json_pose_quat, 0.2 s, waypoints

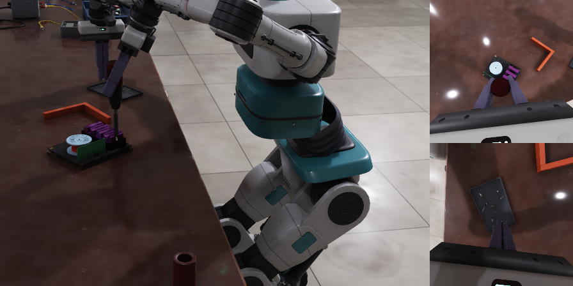R 480 -354 42, 0 -4 -100, 99 12 0, 2. L 488 102 173, 41 -11 -91, -24 -97 1, 38. Base. Camera 589 1675 758, -20 -88 -42, -98 21 4
{"right": {"position": [0.480, -0.354, 0.042], "rotation": [0.015, 0.663, 0.748, -0.016], "gripper": 0.002}, "left": {"position": [0.488, 0.102, 0.173], "rotation": [0.030, 0.969, -0.120, 0.214], "gripper": 0.038}, "base": [0.000, 0.000, 0.000]}

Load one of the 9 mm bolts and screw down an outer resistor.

{"right": {"position": [0.486, -0.314, 0.066], "rotation": [-0.019, 0.658, 0.753, 0.004], "gripper": 0.000}, "left": {"position": [0.488, 0.103, 0.164], "rotation": [0.029, 0.969, -0.120, 0.215], "gripper": 0.026}}
